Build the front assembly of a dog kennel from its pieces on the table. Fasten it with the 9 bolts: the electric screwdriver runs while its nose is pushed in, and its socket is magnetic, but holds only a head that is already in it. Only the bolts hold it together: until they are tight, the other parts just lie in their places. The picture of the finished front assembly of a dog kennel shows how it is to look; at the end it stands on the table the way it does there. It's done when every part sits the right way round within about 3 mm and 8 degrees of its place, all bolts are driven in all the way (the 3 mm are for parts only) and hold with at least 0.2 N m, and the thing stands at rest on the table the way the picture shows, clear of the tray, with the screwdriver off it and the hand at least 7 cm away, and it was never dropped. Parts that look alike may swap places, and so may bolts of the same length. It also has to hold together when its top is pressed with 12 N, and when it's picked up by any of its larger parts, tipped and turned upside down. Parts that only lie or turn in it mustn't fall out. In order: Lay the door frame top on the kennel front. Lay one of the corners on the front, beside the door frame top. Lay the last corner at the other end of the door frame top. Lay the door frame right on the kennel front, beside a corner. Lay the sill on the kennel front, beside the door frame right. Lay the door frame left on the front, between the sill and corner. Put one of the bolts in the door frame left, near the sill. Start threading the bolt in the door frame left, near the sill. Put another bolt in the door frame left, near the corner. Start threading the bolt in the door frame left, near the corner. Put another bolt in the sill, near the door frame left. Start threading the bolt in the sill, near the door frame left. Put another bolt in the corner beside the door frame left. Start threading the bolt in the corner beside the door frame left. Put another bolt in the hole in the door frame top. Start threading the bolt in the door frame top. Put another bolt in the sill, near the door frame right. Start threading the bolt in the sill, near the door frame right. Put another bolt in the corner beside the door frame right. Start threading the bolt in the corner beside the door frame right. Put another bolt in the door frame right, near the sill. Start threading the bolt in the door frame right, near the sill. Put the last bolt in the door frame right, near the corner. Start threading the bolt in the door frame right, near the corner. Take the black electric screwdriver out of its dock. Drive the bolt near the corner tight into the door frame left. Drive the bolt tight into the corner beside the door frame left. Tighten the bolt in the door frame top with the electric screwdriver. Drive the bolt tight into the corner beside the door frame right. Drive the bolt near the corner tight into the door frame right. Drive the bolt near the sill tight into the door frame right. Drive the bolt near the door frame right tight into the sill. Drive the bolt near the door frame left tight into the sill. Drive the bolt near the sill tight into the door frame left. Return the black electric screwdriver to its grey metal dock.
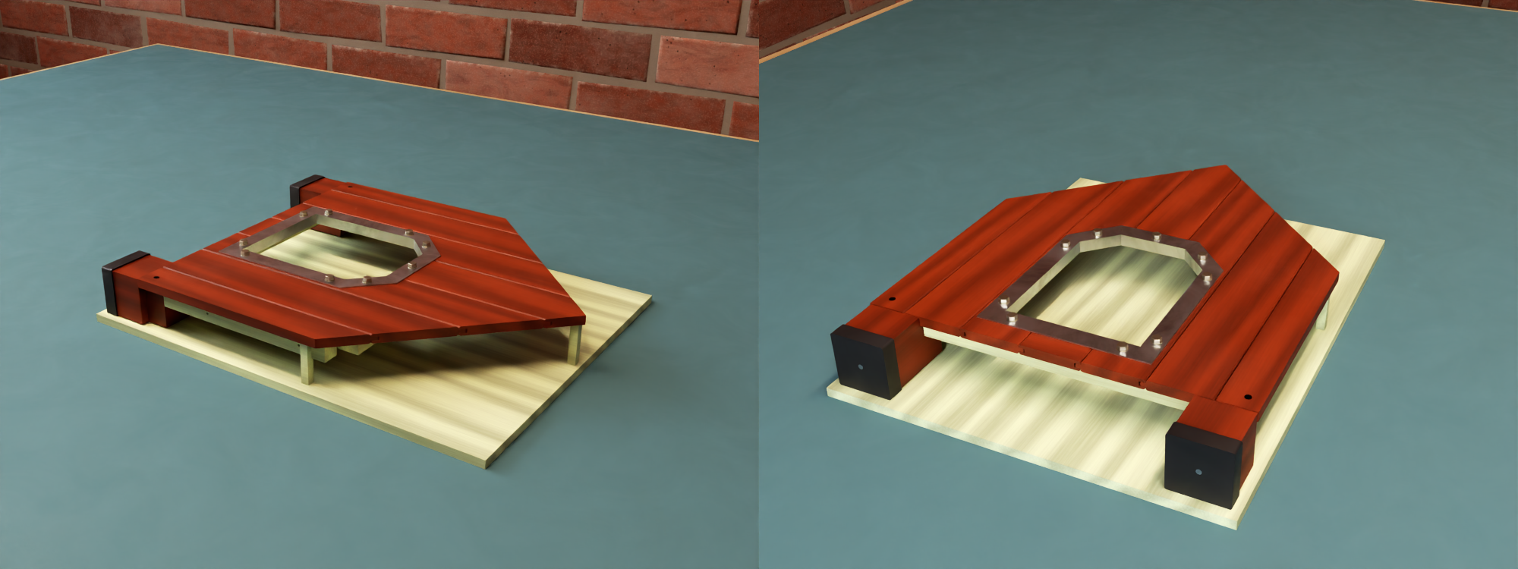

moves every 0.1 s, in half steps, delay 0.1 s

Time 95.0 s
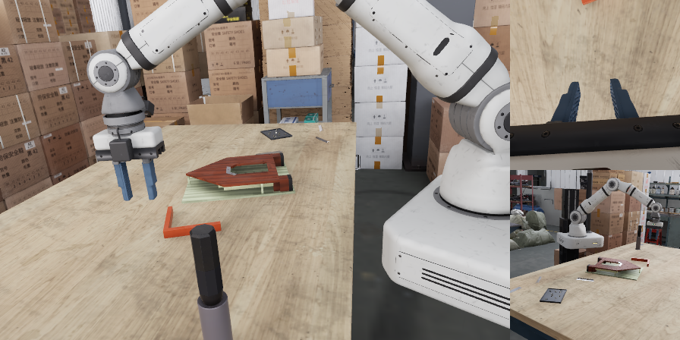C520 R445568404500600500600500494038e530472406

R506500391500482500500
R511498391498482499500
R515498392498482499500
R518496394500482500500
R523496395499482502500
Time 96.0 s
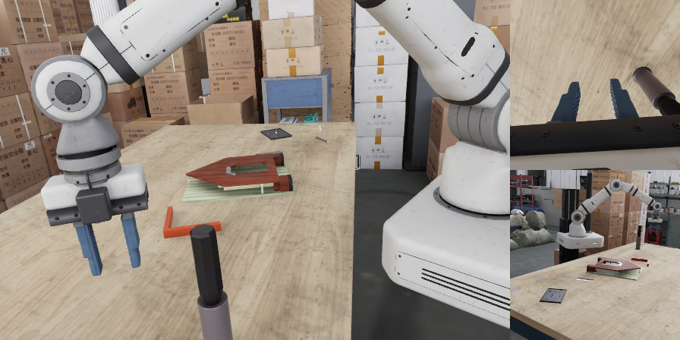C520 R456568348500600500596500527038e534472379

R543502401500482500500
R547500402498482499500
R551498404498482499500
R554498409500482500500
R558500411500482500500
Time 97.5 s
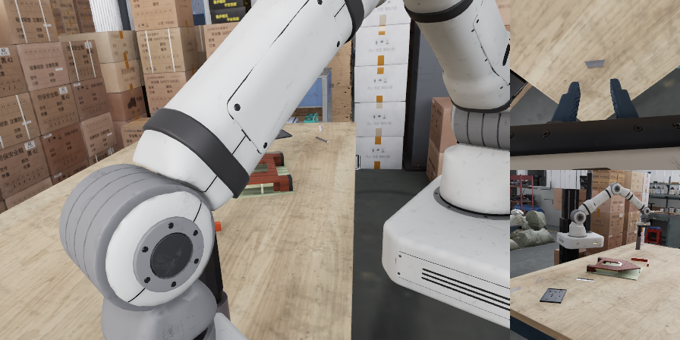C520 R488585295501600500580499560038e546479350

R499546502
R501530503
R502514501
hold
hold
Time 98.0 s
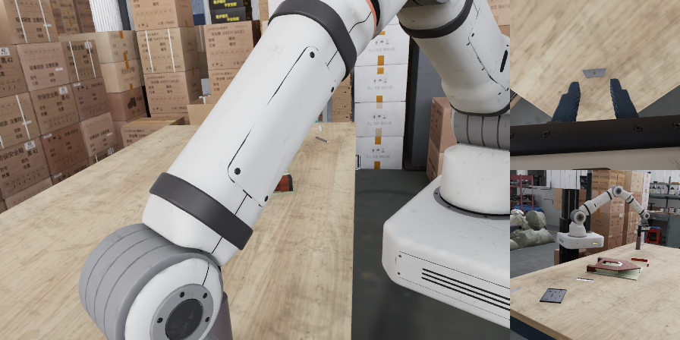C520 R488594295501600500580499560038e543484347

hold
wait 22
R502508497
R505522489
R508534484
R509540487499498502500
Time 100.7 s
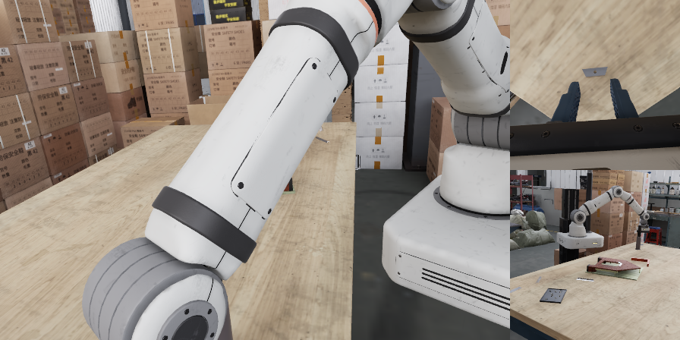C520 R489598293501600500580499560038e543486345

R507536493
R504526498500500500500
R501514498
hold
hold
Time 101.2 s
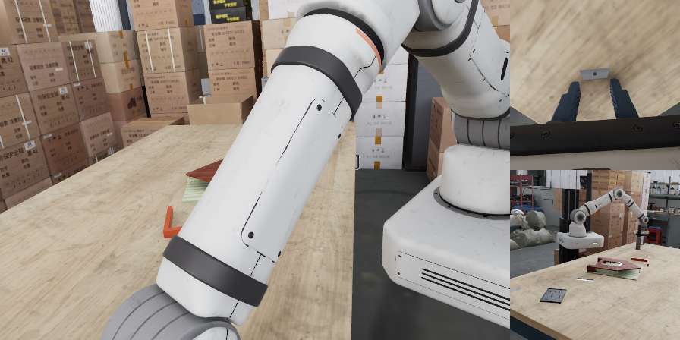C520 R490604292500600500579500561038e542489344

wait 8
R499504502
R501506503
R502506501
R500504500
R500504500
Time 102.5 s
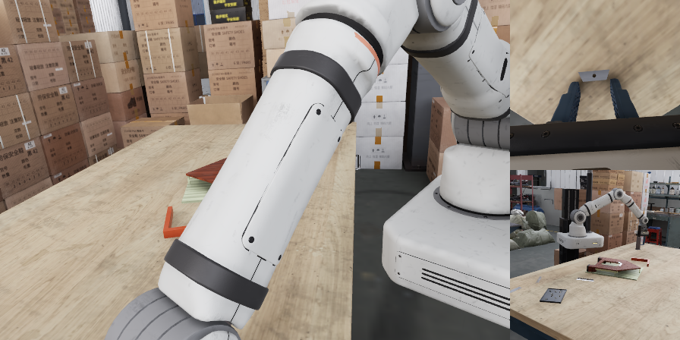C520 R490605292500600500579500561038e542490343

R499506502
R500500500
hold
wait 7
R501500503
R499500504500500500497
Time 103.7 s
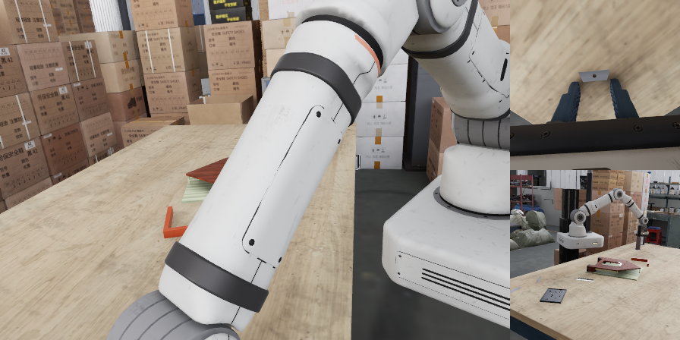C520 R490605292500600500579500561038e542490343

hold
hold
hold
R500500500500500500497
hold
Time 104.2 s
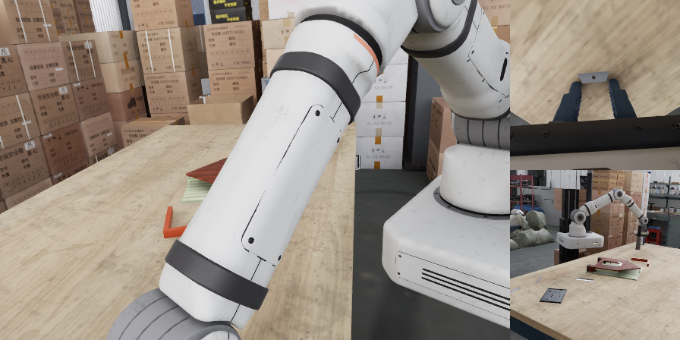C520 R490605293500600500579500561032e542490344

R500500500500500500497
hold
R500500500500500500497
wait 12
R500498500
R500490500
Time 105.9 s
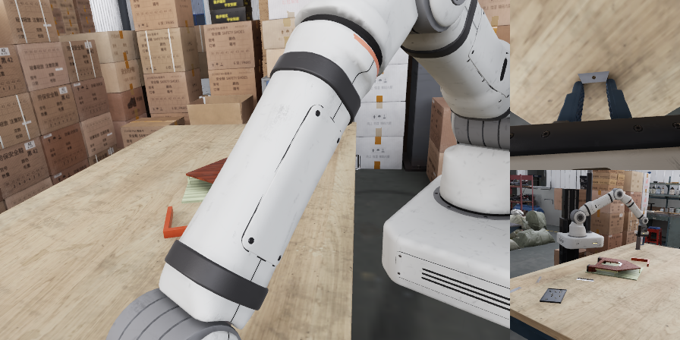C520 R490605293500600500579500561028e542490344

R500478500
R500460500
R499446502
R493438507
R483440518
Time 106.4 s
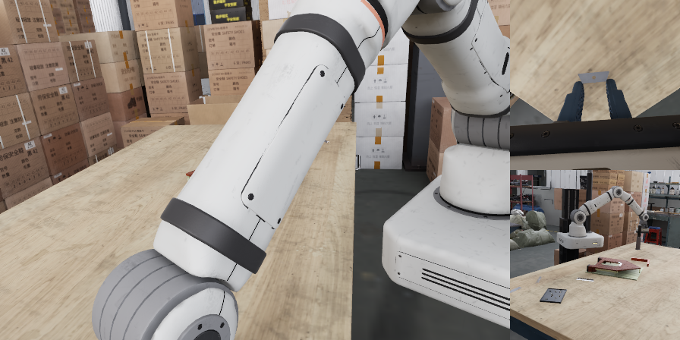C520 R489594293500600500579500561028e544484346

R468452534
R452468550500498500500
R440484563
R432492572500498500500
R432498579500498500500
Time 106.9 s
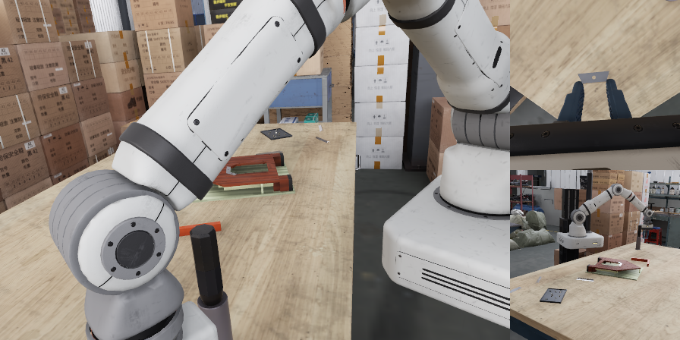C520 R478587305500600499579500562028e541480353

R436500584500496500500
R440500589
R442498593
R445498596500498500500
R448498595
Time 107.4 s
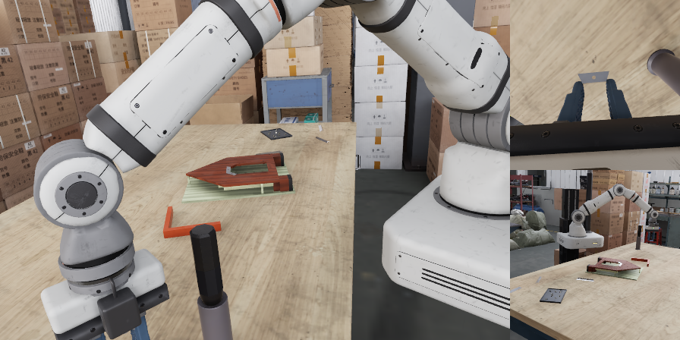C520 R461586328500600499577500563028e533481365

R449498596502498501500
R452498600502498501500
R457500603
R461502604500498500500
R465502602502496501500
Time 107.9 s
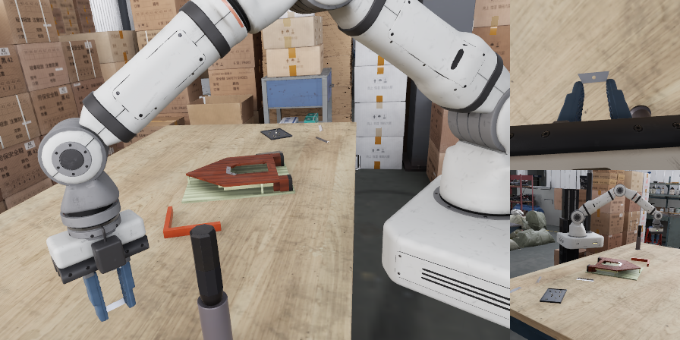C520 R448586358500600499576500565028e525482381

R469502602
R474500603500498500500
R477498605500498500500
R479498606
R482498606502498501500
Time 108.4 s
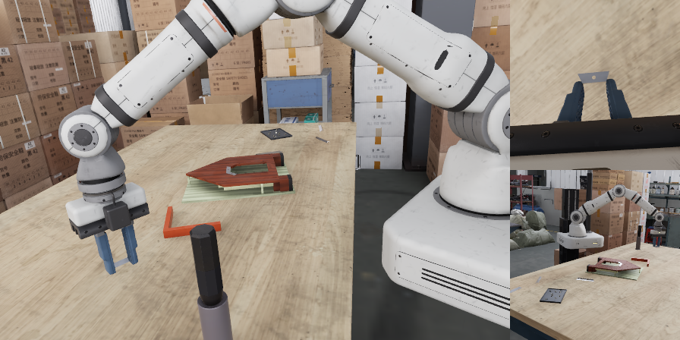C520 R442587382500600499575501567028e522483392

R485502608
R492502608501496498500
R498498607
R500496604502498501500
R502496605502498501500
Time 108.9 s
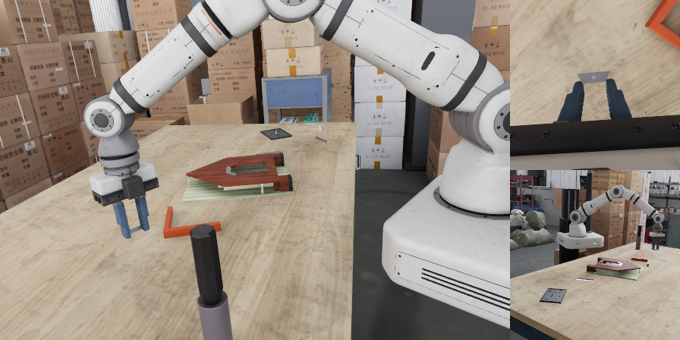C520 R439586414500600499573500569028e521484409

R505498607500498500500
R508500609500498500500
R514502611
R518502609502498501500
R521500608
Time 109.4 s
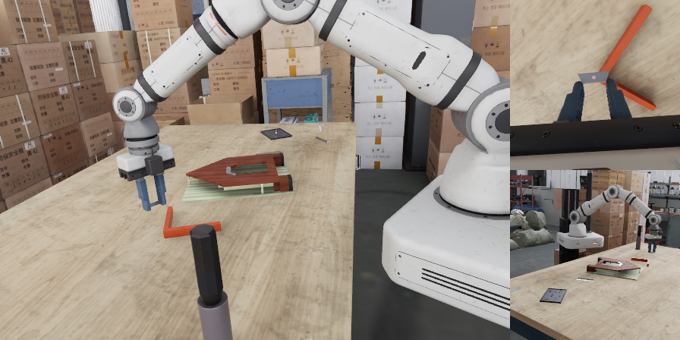C520 R442587443500600499571501570028e522485424

R526500607500498500500
R530500605501498498500
R534502603501498498500
R538500601502496501500
R541498600
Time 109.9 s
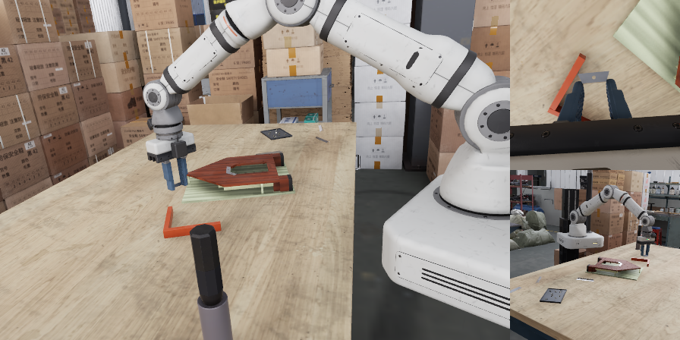C520 R449587468500600499570500571028e525485435

R544496600
R545498601501498498500
R549500599
R553502594500498500500
R557502591500498500500
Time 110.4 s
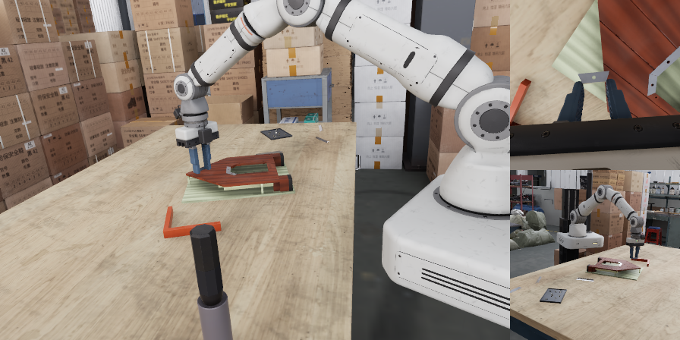C520 R461587494500600500568500573028e531486448

R558502590
R558502585501498498500
R556502574
R551504561502498501500
R537504542502498501500
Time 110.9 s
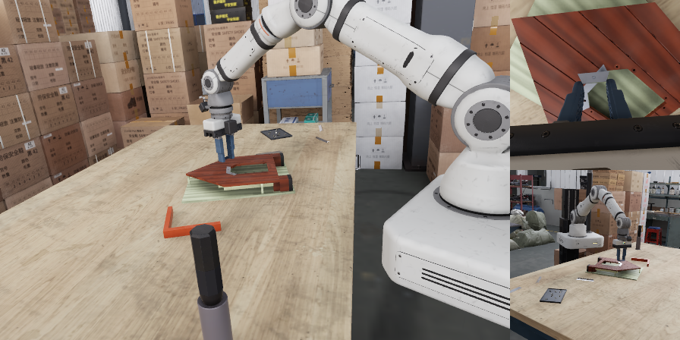C520 R476587516500600500567500574028e539487460

R522502525
R509500511
hold
hold
hold
hold
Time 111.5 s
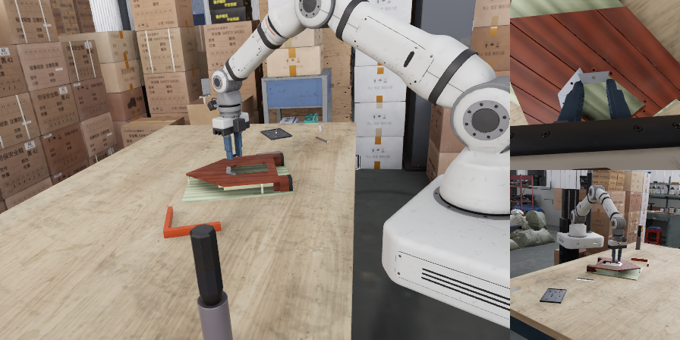C520 R481588521500600500567500575028e542487463

R500500500
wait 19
R500508500
R501518498
R500526500498500499500
R498526499
R498520499
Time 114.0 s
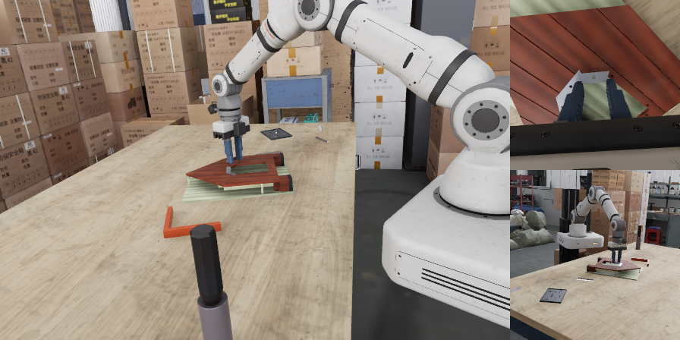C520 R481591521500600500567500575028e541489464

R501512498
hold
hold
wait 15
R502500501
hold
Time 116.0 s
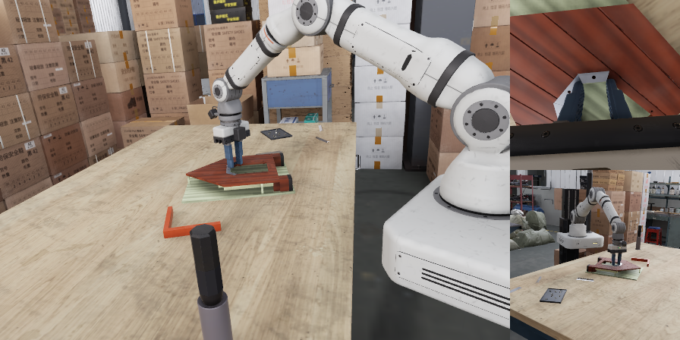C520 R481594521500600500567500575028e540491465

hold
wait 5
R500500500500500500505
hold
hold
R500490500
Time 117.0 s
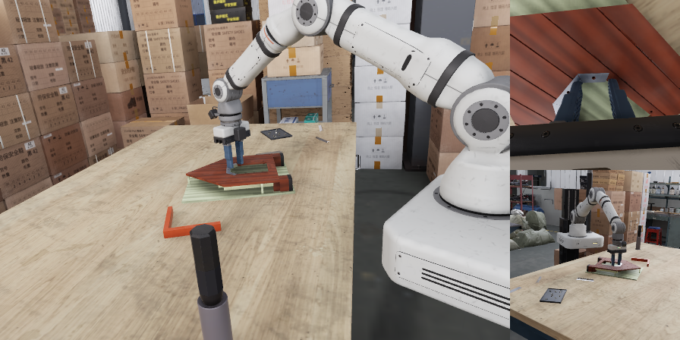C520 R481595521500600499567500575033e540491465

R499478497
R498470499
R500470500
R501480503
R502490501
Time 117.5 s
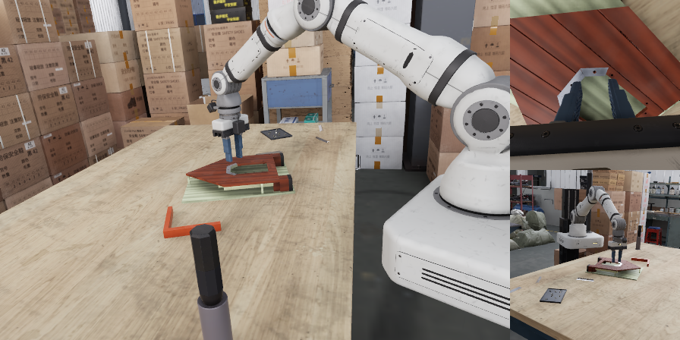C520 R480589521500600500567500575033e541488464

hold
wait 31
R501502498500500500467
R504504493
R506510492
R507516493
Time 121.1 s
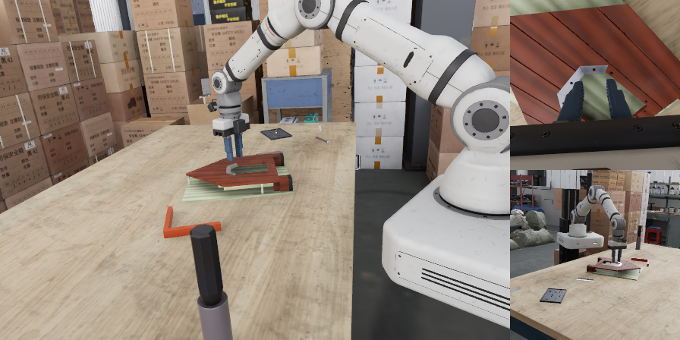C520 R481589520500600499567500575024e541487463

R506522494
R505524496
R501522498
R500518500
R500510500
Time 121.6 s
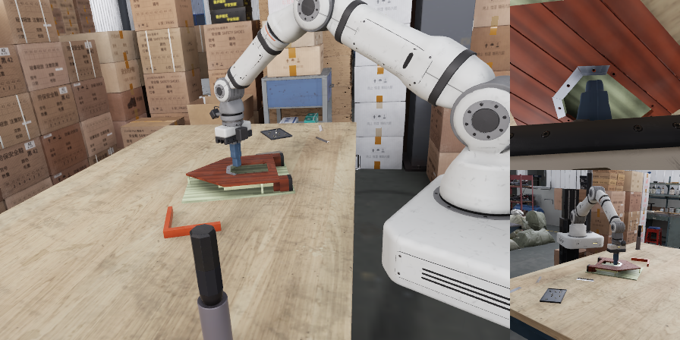C520 R482595519500600499567500575000e541489464

R500504500
hold
hold
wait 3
R498498503
R497498505
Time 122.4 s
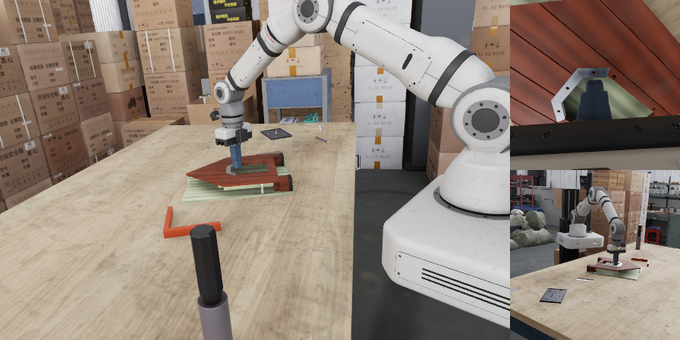C520 R482596519500600500567500575000e540490464

R496500502
R497500501
R499500502
hold
hold
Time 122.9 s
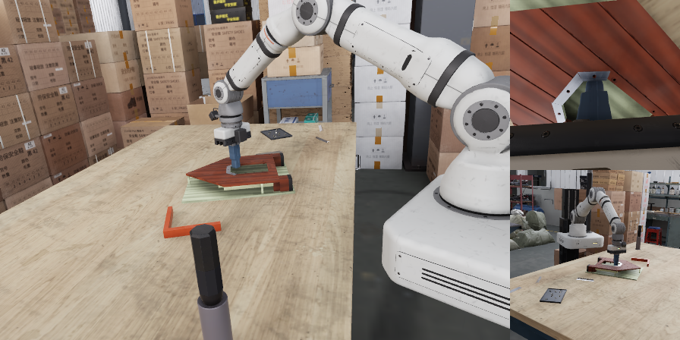C520 R481596520500600499567500574000e540490465

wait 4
R501498498
R502494497
R504486493500500500538
R506474492
R506470494
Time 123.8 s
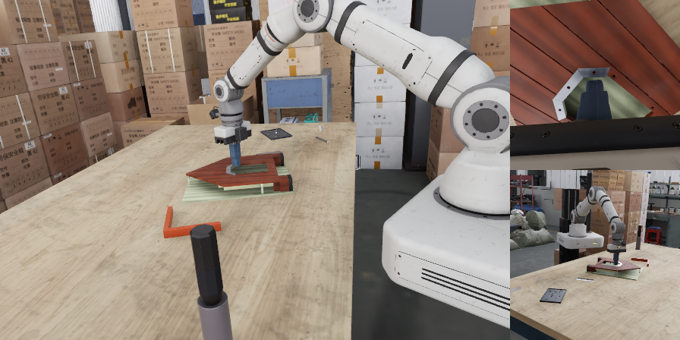C520 R482594519500600499567500575000e541489464

R505470496
R504480498
R501490498
hold
hold
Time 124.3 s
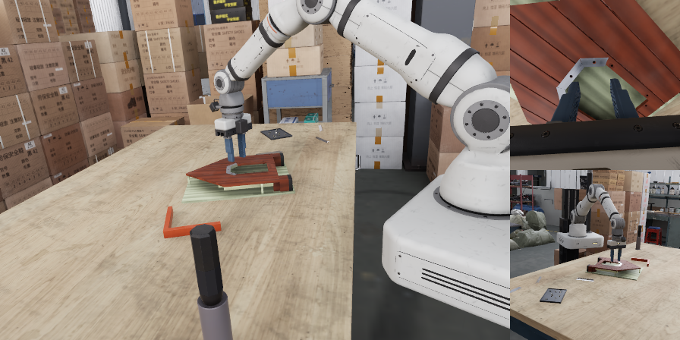C520 R483589518500600499567500575038e542485462

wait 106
R501494498
R501482498e500482500
R500464500e499464502
R500454500e499452502
R500454500e499452502
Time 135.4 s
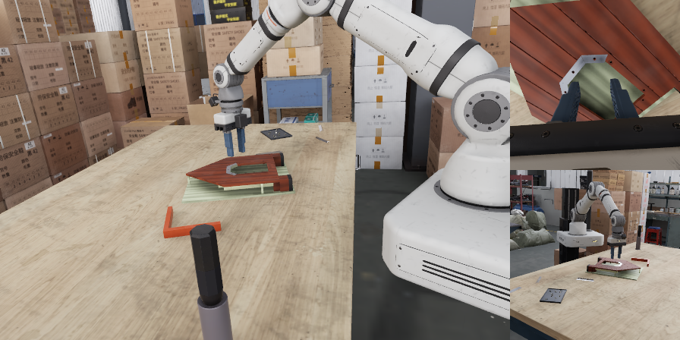C520 R483583518500600499567500575038e542481462

R500460500e499458502
R500472500
hold
hold
hold
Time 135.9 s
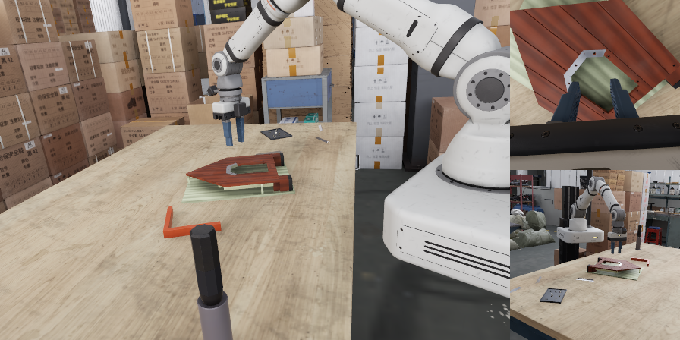C520 R483576518500600499567500575038e542473462

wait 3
B500500498
R507500504 B500500492
R518500517500504500500 B500500481
R534498535500508500500 B500500466
R550498548499510502500 B500499451
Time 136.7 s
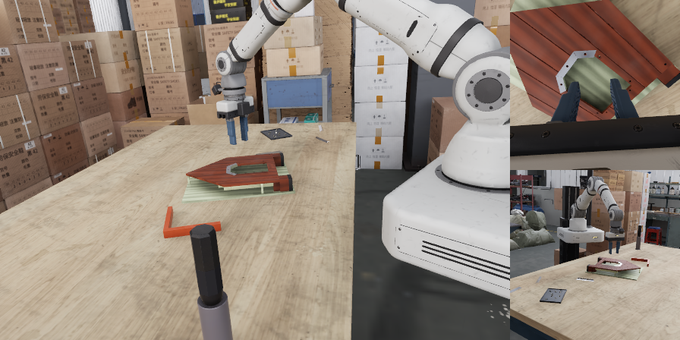C520 R487576523500600500570500572038e544473464

R560500555499512502500 B500498438
R565500554500512500500 B500497424
R567498548500512500500 B501495415
R561502541500512500500 B501493405
R561500531500510500500 B501492398
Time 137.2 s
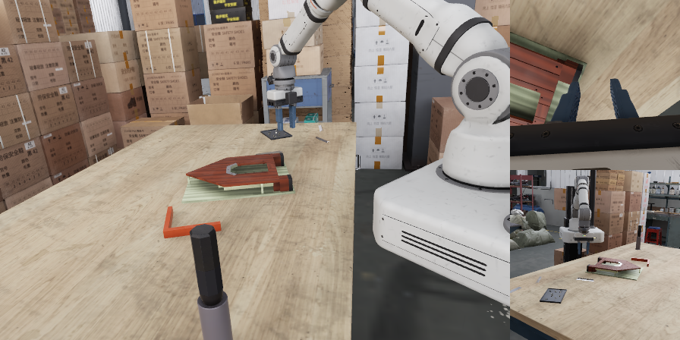C520 R536576557499600499589501545038e570473482

R550498522500506500500 B502488399
R533502515500504500500 B501485397
R529498507 B502483394
R523498506501502498500 B504478401
R502502504500498500500 B503477410
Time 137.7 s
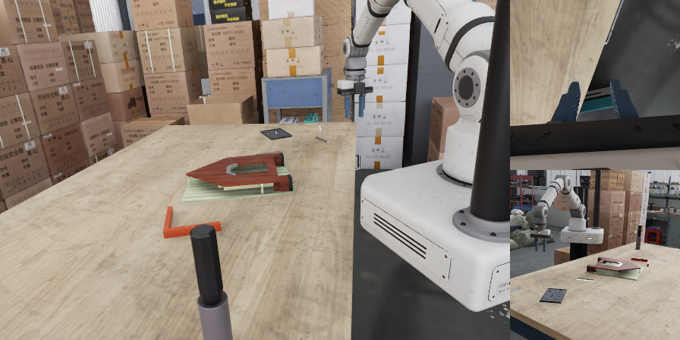C520 R596576574499600499599501512038e600473492

R482498498500496500500 B502474415
R469496499500494500500 B502470431
R456504504500490500500 B500467444
R443500502501488498500 B499465452
R445496504501490498500 B499463464
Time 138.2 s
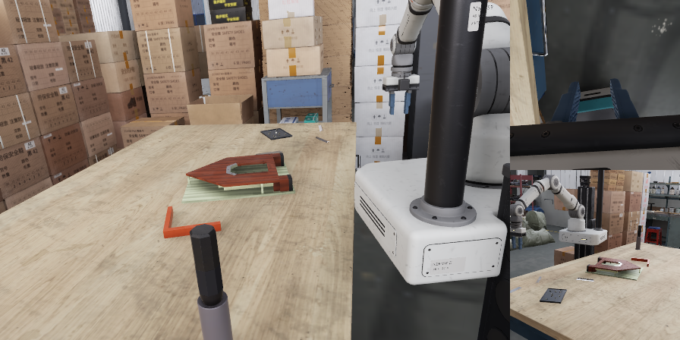C520 R626576575499600499600501495038e615474493

R445500506500490500500 B498461478
R439500505500488500500 B498460489
R437500503500488500500
R447500503500492500500
R463498501500494500500
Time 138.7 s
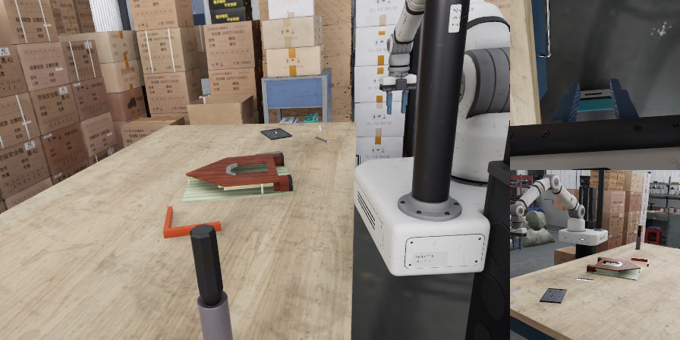C520 R620576577500600499600500499038e613473495

R480498501
R490500500
hold
R498498499500498500500
R500500500
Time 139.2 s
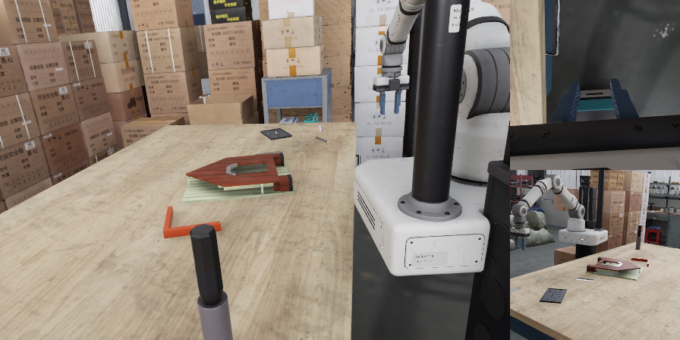C520 R617576577500600499600500501038e611473495

R500500500
hold
B500500500
hold
hold
R509498497500502500500
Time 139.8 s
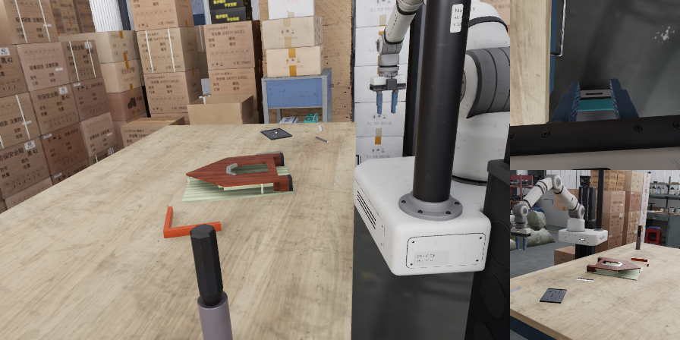C520 R615577579500600499600500503038e610473496

R515494496
R512502501
R503500499
R497498498
R496498499
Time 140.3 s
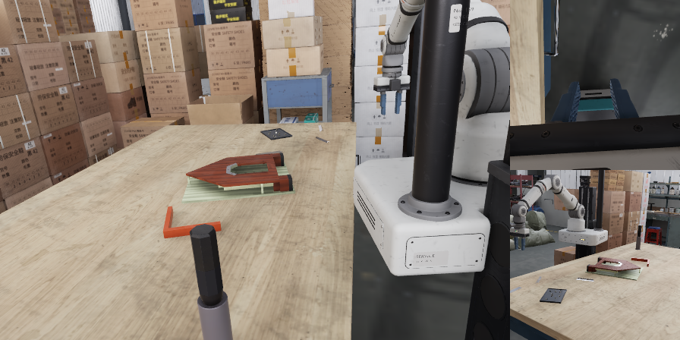C520 R618576577500600499600500501038e611473495

R497500501
R497500501
hold
R498500499
hold
